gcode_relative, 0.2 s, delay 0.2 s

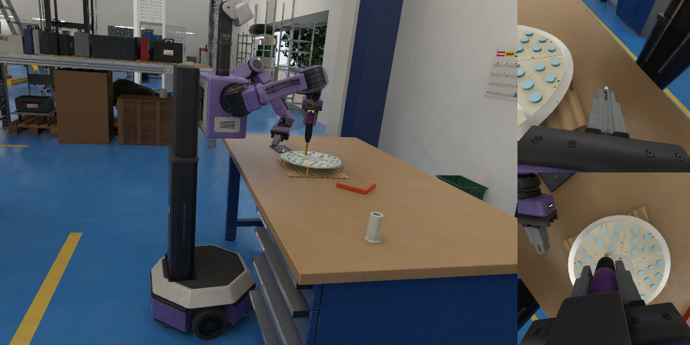R 498 20 220, 8 21 -97, 94 -35 0, 36. L 366 127 82, -54 -68 -49, -79 62 0, 2. Base. Camera -311 -1701 523, 30 91 -29, 95 -29 8

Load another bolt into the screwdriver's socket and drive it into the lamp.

T1 G91 G1 X0.0 Y0.0 Z0.0 A0.0 B0.0 C0.0 S0.1
T2 G91 G1 X0.0 Y0.0 Z0.0 A0.0 B0.0 C0.0 S0.0
